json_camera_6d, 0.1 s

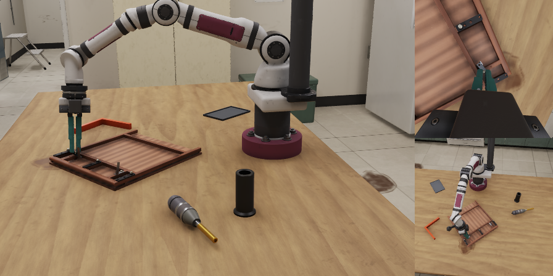R -363 28 1346, -2 99 10, -95 2 -31, 5. Camera 1254, -2 -95 -33
{"arm": {"position": [-0.363, 0.028, 1.346], "rotation": [0.306, 0.103, -0.947, -0.952, 0.017, -0.306], "gripper": 0.005}}

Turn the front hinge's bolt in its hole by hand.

{"arm": {"position": [-0.361, 0.041, 1.348], "rotation": [0.312, 0.101, -0.945, -0.950, 0.027, -0.311], "gripper": 0.000}}
